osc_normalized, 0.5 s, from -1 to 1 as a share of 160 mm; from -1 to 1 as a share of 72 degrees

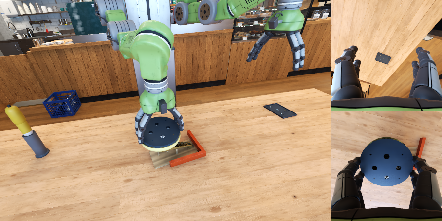R 587 -39 130, -13 -2 -99, -23 97 1, 114, tips 19 -65 149, 18 65 149, -18 65 149, -18 -65 149. L 481 382 270, -1 1 -100, -88 -47 0, 126, tips 18 74 147, 18 -74 147, -18 -74 147, -18 74 147. Base. Camera 971 -53 437, -84 8 -53, 14 99 -7

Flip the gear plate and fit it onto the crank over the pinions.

[0.004, -0.001, 0.011, 0.000, 0.000, 0.000, -0.52, 0.000, 0.000, 0.000, 0.000, 0.000, 0.000, 0.000, -0.005, 0.000, 0.000, 0.000, 0.000, 0.000, 0.000, 0.000, 0.000, 0.000, 0.000, -1.00, 0.000, 0.000, 0.000, 0.000, 0.000, 0.000, 0.000, 0.000, 0.000, 0.000, 0.000, 0.000, 0.000, 0.000, 0.000]
